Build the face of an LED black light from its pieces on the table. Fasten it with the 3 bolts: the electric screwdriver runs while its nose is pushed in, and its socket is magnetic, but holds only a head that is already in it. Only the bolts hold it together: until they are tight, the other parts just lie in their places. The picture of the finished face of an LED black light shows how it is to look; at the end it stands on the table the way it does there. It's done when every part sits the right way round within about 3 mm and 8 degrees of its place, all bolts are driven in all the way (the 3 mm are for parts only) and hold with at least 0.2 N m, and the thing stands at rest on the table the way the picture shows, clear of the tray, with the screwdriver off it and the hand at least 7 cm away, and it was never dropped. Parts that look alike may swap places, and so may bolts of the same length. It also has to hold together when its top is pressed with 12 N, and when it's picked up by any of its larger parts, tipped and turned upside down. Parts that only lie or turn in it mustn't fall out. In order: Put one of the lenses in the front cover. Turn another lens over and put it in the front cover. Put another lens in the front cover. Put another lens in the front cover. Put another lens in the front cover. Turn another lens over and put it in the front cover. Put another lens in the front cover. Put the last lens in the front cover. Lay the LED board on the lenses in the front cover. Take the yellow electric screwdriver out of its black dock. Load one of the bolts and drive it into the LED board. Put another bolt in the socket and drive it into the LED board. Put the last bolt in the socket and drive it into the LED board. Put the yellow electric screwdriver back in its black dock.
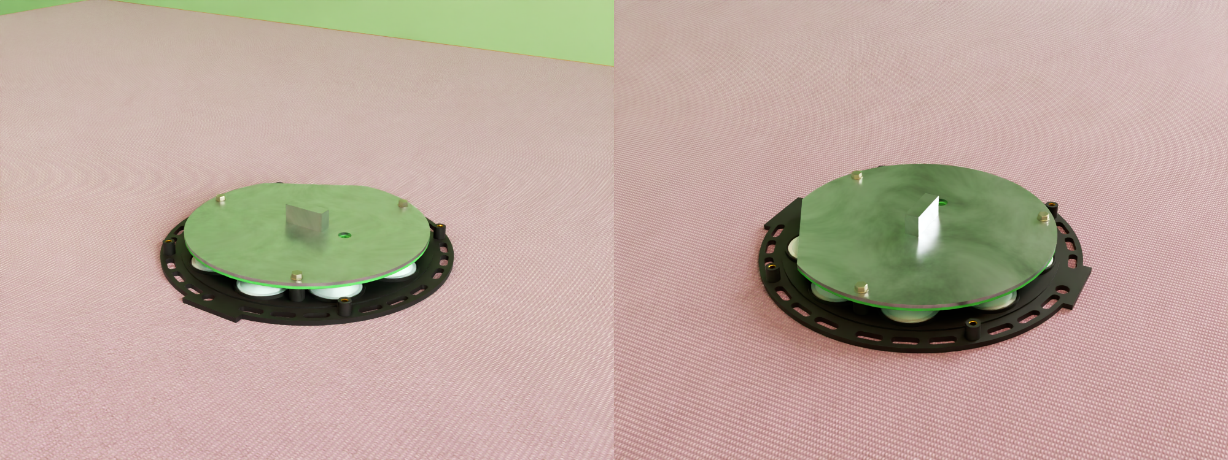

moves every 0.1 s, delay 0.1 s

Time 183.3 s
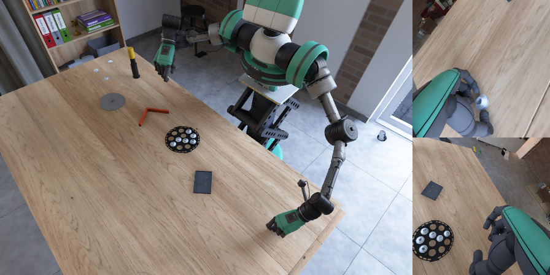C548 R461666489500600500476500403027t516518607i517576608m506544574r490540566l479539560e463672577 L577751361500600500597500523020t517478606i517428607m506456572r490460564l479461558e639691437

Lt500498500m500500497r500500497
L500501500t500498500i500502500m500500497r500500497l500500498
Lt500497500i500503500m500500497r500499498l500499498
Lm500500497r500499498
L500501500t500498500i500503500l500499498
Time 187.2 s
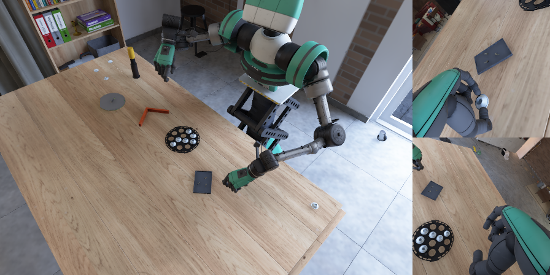C548 R461666489500600500476500403027t516518607i517576608m506544574r490540566l479539560e463672577 L530739404500600500600500509014t517473607i517433607m506455564r490458558l478459552e628701440

L462500537500503500500
L463500536500503500500
L464500536500504500500
L464499536500504501500
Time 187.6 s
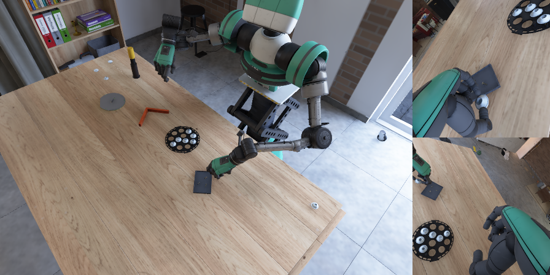C548 R461666489500600500476500403027t516518607i517576608m506544574r490540566l479539560e463672577 L513739419501600500600499503014t517473607i517433608m506455564r490458558l478459552e616705442

L463499536500503501500
L462499536500503500500
L461499536500504500500
L461499537500504500500
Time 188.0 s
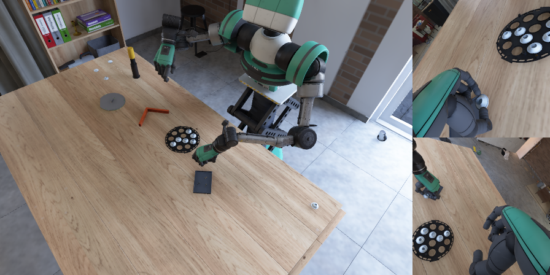C548 R461666489500600500476500403027t516518607i517576608m506544574r490540566l479539560e463672577 L499739433501600500600499499014t517473607i517433608m506455564r490458558l478459552e605707444

L462499537500503501500
L463499535500503501500
L464500533500503501500
L465500532500503501500e468492511
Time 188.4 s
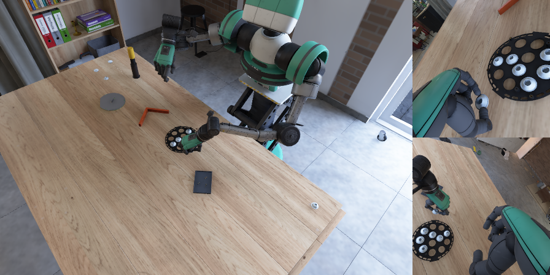C548 R461666489500600500476500403027t516518607i517576608m506544574r490540566l479539560e463672577 L482739448501600500600499494014t517473607i517433608m506455564r490458558l478459552e589708449

L470504528500503500500e474489506
L478512520
L487518512500501501500
L495517505
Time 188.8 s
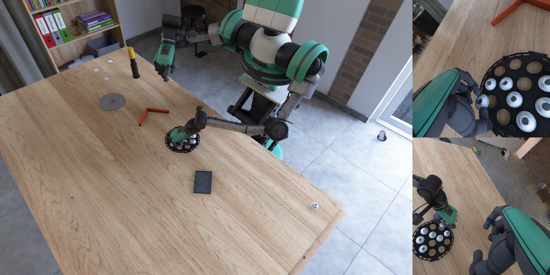C548 R461666489500600500476500403027t516518607i517576608m506544574r490540566l479539560e463672577 L470742458501600500600499490014t517473607i517433608m506455564r490458558l478459552e577704453

L500513500
hold
L500501500
hold
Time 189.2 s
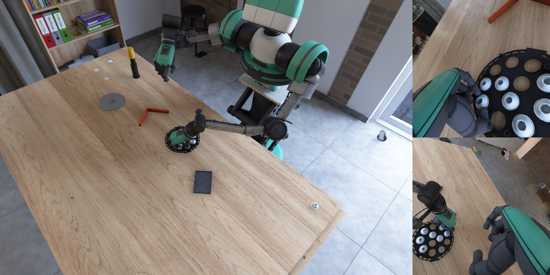C548 R461666489500600500476500403027t516518607i517576608m506544574r490540566l479539560e463672577 L469747459500600500599500490014t517473607i517433608m506455564r490458558l478459552e576706455

L500500500
hold
hold
hold
Li501504498
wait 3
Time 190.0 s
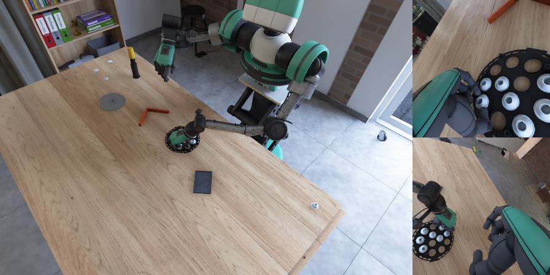C548 R461666489500600500476500403027t516518607i517576608m506544574r490540566l479539560e463672577 L469747459500600500599500490014t517473607i518433607m506455564r490458558l478459552e577706455

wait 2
L500501500
L501502501
L501503501
L501504501
L500504501
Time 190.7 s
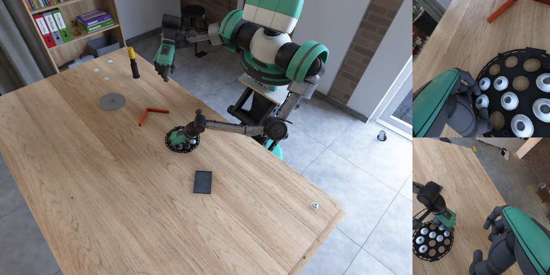C548 R461666489500600500476500403027t516518607i517576608m506544574r490540566l479539560e463672577 L469748459500600500599500490014t517473607i518433607m506455564r490458558l478459552e577706455

hold
L500501500
hold
hold
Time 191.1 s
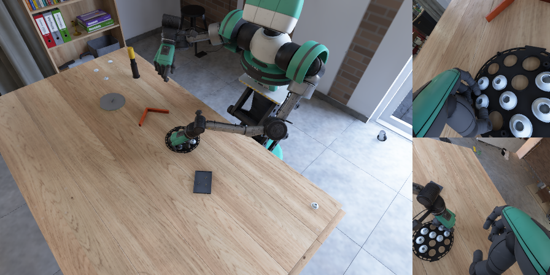C548 R461666489500600500476500403027t516518607i517576608m506544574r490540566l479539560e463672577 L469749459500600500599500490014t517473607i518433607m506455564r490458558l478459552e577706455

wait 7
Lt500496498
hold
hold
hold
Lt500498499i500502499
Lt500499500i500501500
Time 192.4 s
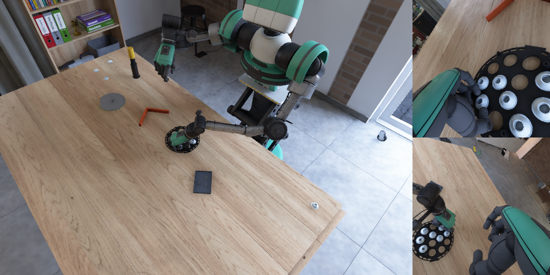C548 R461666489500600500476500403027t516518607i517576608m506544574r490540566l479539560e463672577 L469749459500600500599500490014t517473606i518433607m506455564r490458558l478459552e577706455

Lt500501500i500499500
Lt500502500i500498500
Lt500503500i500497500
Lm500501504r500500502l500501502
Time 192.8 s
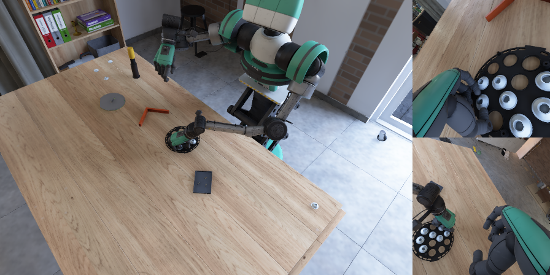C548 R461666489500600500476500403027t516518607i517576608m506544574r490540566l479539560e463672577 L469749459500600500599500490016t517475606i517432607m506455564r490458558l478459552e577706455

Lm500501507r500500504l500500503
Lm500501507r500501504l500500503
L500498500t499503500i499497500m500500505l500500503
L500496500m500500503r500500502
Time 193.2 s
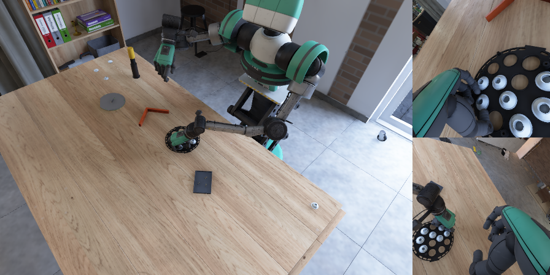C548 R461666489500600500476500403027t516518607i517576608m506544574r490540566l479539560e463672577 L469749459500600500599500490018t517476607i517430608m506457571r490458561l478459555e577706455

L500493500t499504500i499496500m500500502r500500502
L500490500t500503500i500497500r500500502l500500502
L500489500r500500502
L500491501t500501500r500501503l501501502
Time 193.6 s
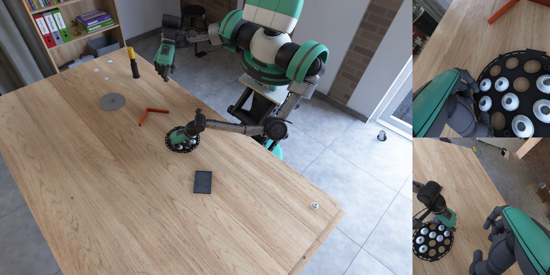C548 R461666489500600500476500403027t516518607i517576608m506544574r490540566l479539560e463672577 L469745459500600500600500490025t517481607i517425608m506457574r490459564l478459558e576705455

L500494501r500501502
L501497500
hold
hold
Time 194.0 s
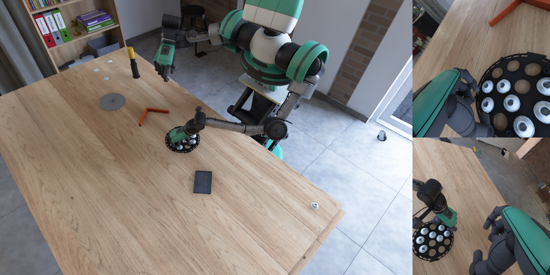C548 R461666489500600500476500403027t516518607i517576608m506544574r490540566l479539560e463672577 L469744459500600500599500490025t516481607i517425608m506457574r490460566l479460559e576705454

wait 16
L500499500
L501493500
L502485498
L511480490500498500500
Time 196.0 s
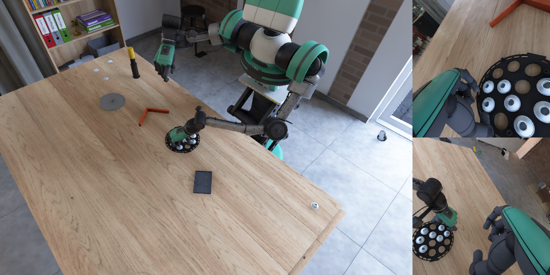C548 R461666489500600500476500403027t516518607i517576608m506544574r490540566l479539560e463672577 L469742459500600500599500490025t516481607i517425608m506457574r490460566l479460559e576705454

L523481481500495500500
L532487473500492500500
L536494467500491499500
L538499465500491499500
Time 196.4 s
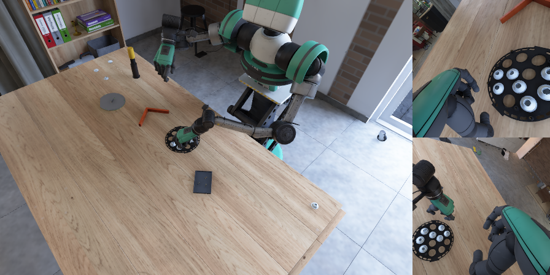C548 R461666489500600500476500403027t516518607i517576608m506544574r490540566l479539560e463672577 L482735448500600499600500500025t516481607i517425608m506457574r490460566l479460559e588706448

L539501465501491500500
L540501465501491500500e540499487
L541501465500491499500
L540501465500491499500
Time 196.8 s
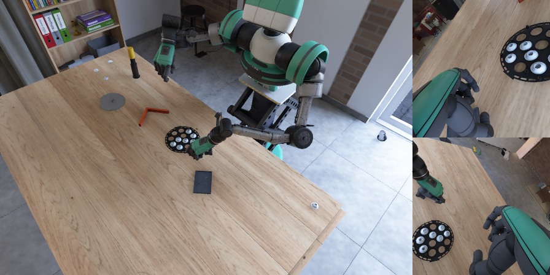C548 R461666489500600500476500403027t516518607i517576608m506544574r490540566l479539560e463672577 L497735435500600500599500512025t516481607i517425608m506457574r490460566l479460559e601707444

L539502467500491499500
L539501468500490500500
L540500469500490500500
L541499470500491499500
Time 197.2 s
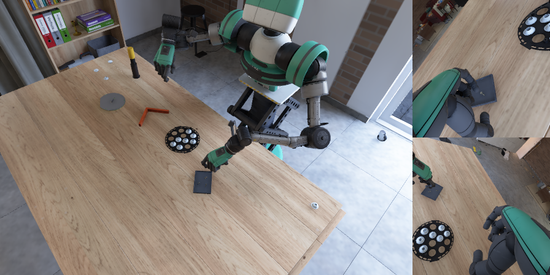C548 R461666489500600500476500403027t516518607i517576608m506544574r490540566l479539560e463672577 L517736419500600500596500529025t516481607i517425608m506457574r490460566l479460559e622703441

L543499472500491499500
L545499474500491500500
L547500476500492500500
L548499477500494499500
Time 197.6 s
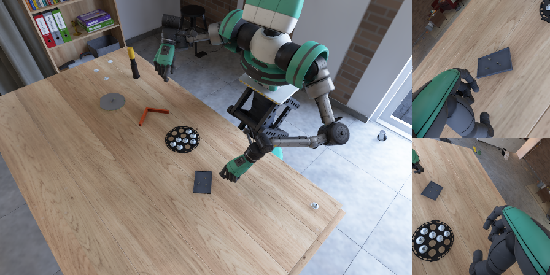C548 R461666489500600500476500403027t516518607i517576608m506544574r490540566l479539560e463672577 L537735408500600500591500541025t516481607i517425608m506457574r490460566l479460559e640696442

L548499477500496499500
L548500478500497500500
L549501481500498500500e536469510
L550500484501498499500e531481518
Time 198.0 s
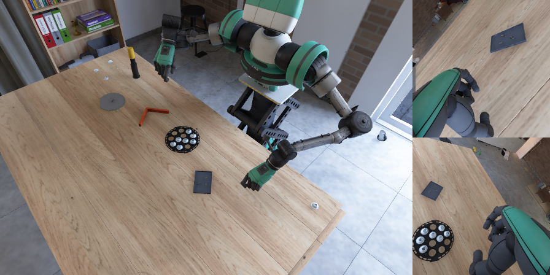C548 R461666489500600500476500403027t516518607i517576608m506544574r490540566l479539560e463672577 L558735399499600499589501545025t516481607i517425608m506457574r490460566l479460559e657683445

L551499486501498499500
L551500487500498499500
L550502488500497499500
L550503488
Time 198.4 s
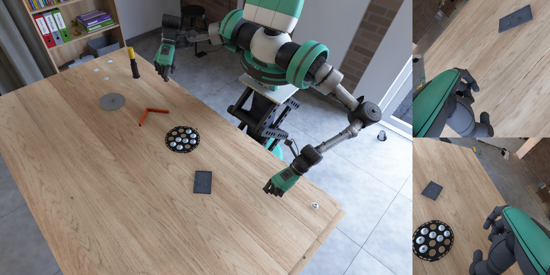C548 R461666489500600500476500403027t516518607i517576608m506544574r490540566l479539560e463672577 L577735394499600499588501547025t516481607i517425608m506457574r490460566l479460559e665682454

L551502489501498499500
L552501489501497499500
L552500489500497499500
L549502489500498499500
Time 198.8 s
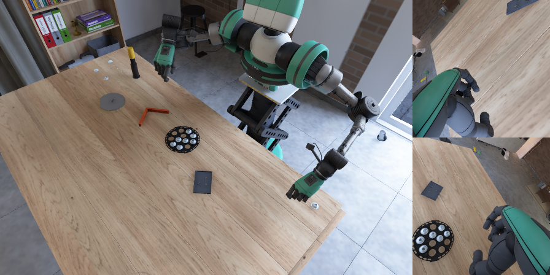C548 R461666489500600500476500403027t516518607i517576608m506544574r490540566l479539560e463672577 L602735389500600499586501551025t516481607i517425608m506457574r490460566l479460559e670686469

L545505490501498499500
L536511493501498499500
L524517496
L513520498
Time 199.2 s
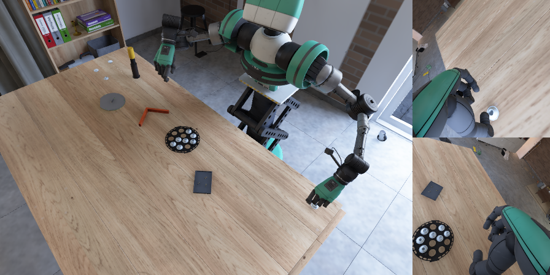C548 R461666489500600500476500403027t516518607i517576608m506544574r490540566l479539560e463672577 L617739386500600500585500553025t516481607i517425608m506457574r490460566l479460559e671688473

L505518499
L501511500
L500504500
hold
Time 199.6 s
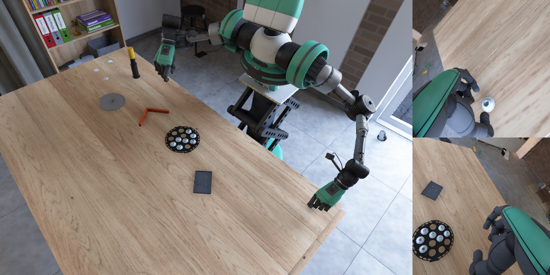C548 R461666489500600500476500403027t516518607i517576608m506544574r490540566l479539560e463672577 L619744386500600500585500553025t516481607i517425608m506457574r490460566l479460559e670690473

hold
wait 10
L500503500
L500508501
L500510501
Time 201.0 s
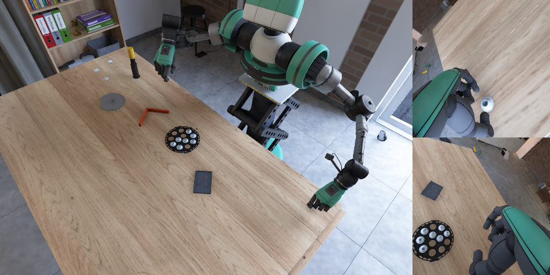C548 R461666489500600500476500403027t516518607i517576608m506544574r490540566l479539560e463672577 L618745386501600500585499553025t516481607i517425608m506457574r490460566l479460559e670690473

L500509500
L500508499500500501500
L500507500e500500500
L500505500
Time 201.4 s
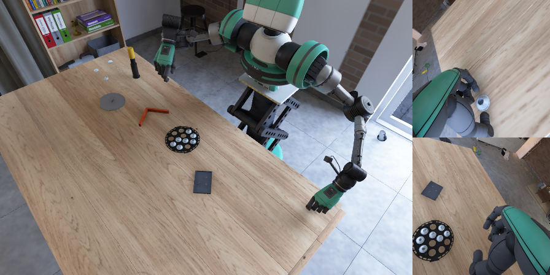C548 R461666489500600500476500403027t516518607i517576608m506544574r490540566l479539560e463672577 L618750386500600500585500553025t516481607i517425608m506457574r490460566l479460559e669691473

hold
L500500500
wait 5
Lt500497500i500503500
Lt500498499i500502499r500500499
Lt500496499i500504499m500500497r500500497l500500498
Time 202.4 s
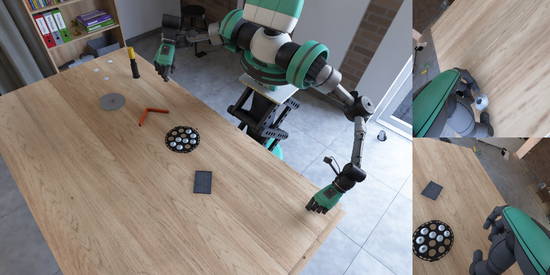C548 R461666489500600500476500403027t516518607i517576608m506544574r490540566l479539560e463672577 L618750386500600500585500553023t516480606i517427607m506457574r490460566l479460559e670691473

L500500500t500497499i500503499
L500501500m500500497r500500497l500500497
Lt500497500i500503500m500500497r500500497
Lt501499501i500501501m500500503r500500503l500501502
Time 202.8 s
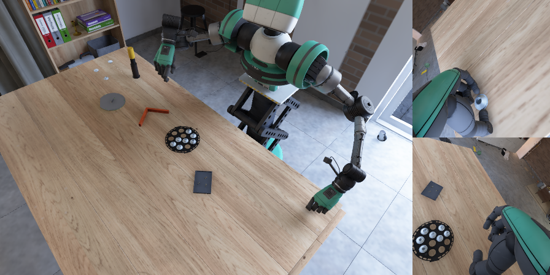C548 R461666489500600500476500403027t516518607i517576608m506544574r490540566l479539560e463672577 L618751386500600500585500553018t516476605i517430607m506457570r490460562l479460556e669691473

L500501500t500500501
Lt500498500i500502500m500500501r500500501l500500501
Lt500497499i500503499m500500497r500500497l501500498
Li500504499
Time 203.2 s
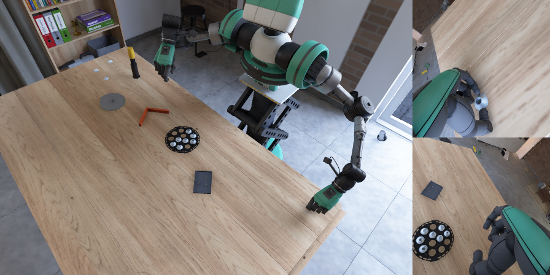C548 R461666489500600500476500403027t516518607i517576608m506544574r490540566l479539560e463672577 L618751386500600500585500553015t517474606i517432607m506457571r490460564l479461558e669691473

Lt500497500m500500497r500500497l501499497
Li500503500m500500497r500500497l500500498
Lm500500497l500500498
Lt501497499m500500497r500499497l500499498
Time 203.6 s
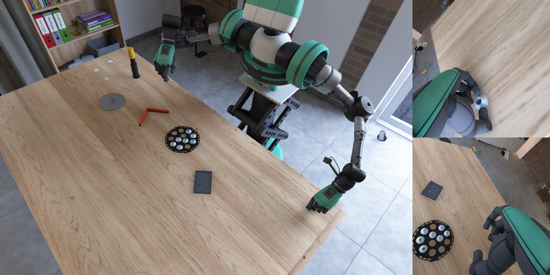C548 R461666489500600500476500403027t516518607i517576608m506544574r490540566l479539560e463672577 L618751386500600500585500553014t517473606i517433607m506457568r490460560l479461555e669691473

Li501504499l500499498e492516506
Lt501496499m500499498
Lr499499499l500499499
L500501501500500500500
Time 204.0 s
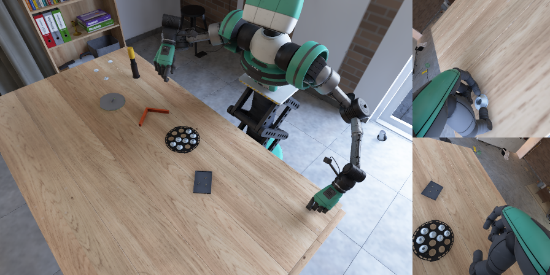C548 R461666489500600500476500403027t516518607i517576608m506544574r490540566l479539560e463672577 L618751385500600500585500553014t517473606i518433607m506456565r491459558l479460553e667695474

Li500504499r499499499
hold
L500501500
L500495500
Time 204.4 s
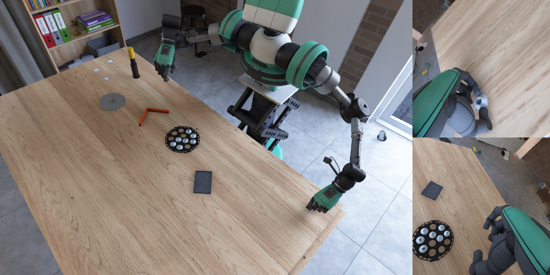C548 R461666489500600500476500403027t516518607i517576608m506544574r490540566l479539560e463672577 L618751386500600500585500553014t517473606i517433607m506456565r490458557l478459552e667695475

L499486501
L491477503500501500500
L480471508500503500500
L469475512500506500500
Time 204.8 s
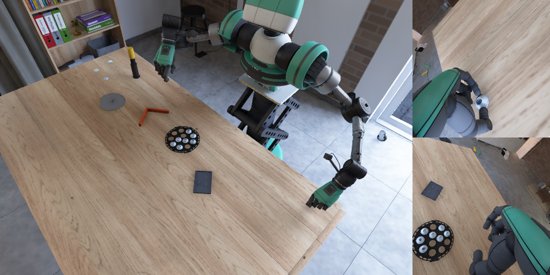C548 R461666489500600500476500403027t516518607i517576608m506544574r490540566l479539560e463672577 L614742387500600500586500552014t517473607i517433607m506456565r490458557l478459552e669693474

L459487515500509500500t500497499
L453495517500510500500
L451497518500510500500
L451499519500510500500e494495481
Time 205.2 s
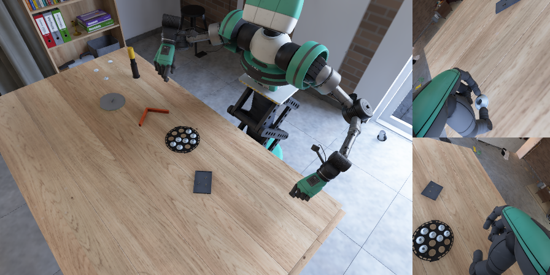C548 R461666489500600500476500403027t516518607i517576608m506544574r490540566l479539560e463672577 L595738394500600500592500539014t517473607i517433607m506456565r490458557l478459552e667692469

L451500519500510501500
L451499520500510501500
L451499522500509501500
L451499523500509501500
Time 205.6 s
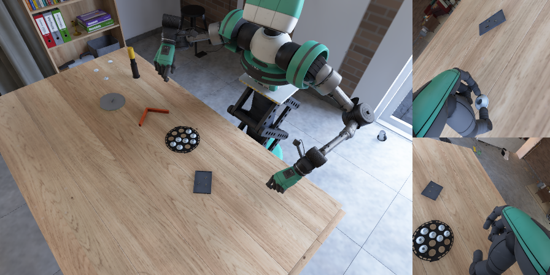C548 R461666489500600500476500403027t516518607i517576608m506544574r490540566l479539560e463672577 L573738403500600500597500525014t517473607i517433607m506456565r490458557l478459552e663690458

L452500523500510501500
L452500523500510501500t499496498
L451499523500510501500
L451498525500510501500
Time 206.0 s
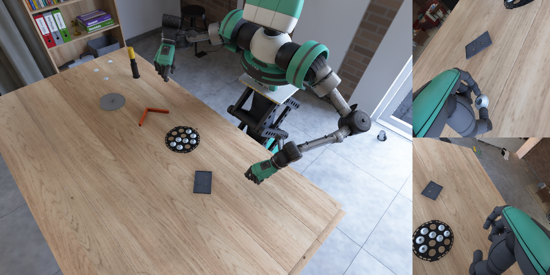C548 R461666489499600500476500403027t516518607i517576608m506544574r490540566l479539560e463672577 L555739411501600500599499513014t517473607i517433607m506456565r490458557l478459552e656690450

L451499527500509501500
L452500528500509501500
L455499529500510501500
L456498529500510501500
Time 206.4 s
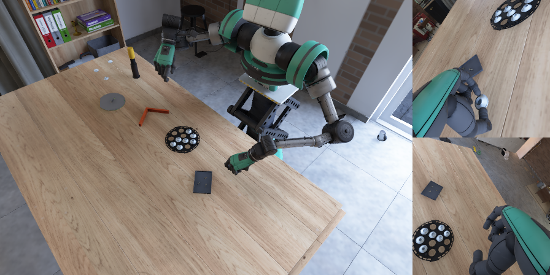C548 R461666489499600500476500403027t516518607i517576608m506544574r490540566l479539560e463672577 L534739422501600500600499498014t517473606i517433608m506456565r490458557l478459552e640698444

L456498529500510501500
L457499530500510501500
L457500531500509501500
L457500532500509501500
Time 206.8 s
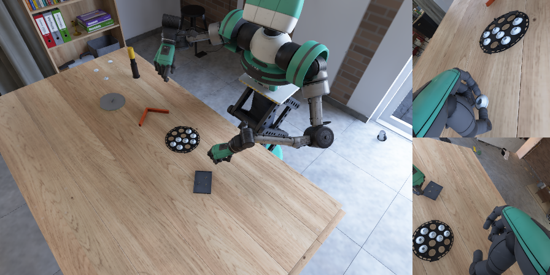C548 R461666489500600500476500403027t516518607i517576608m506544574r490540566l479539560e463672577 L515738435500600500599500483014t517473606i517433608m506456565r490458557l478459552e622705443

L458500532500510500500
L459500532500510500500t500497499
L459499532500509501500
L460499531500509501500
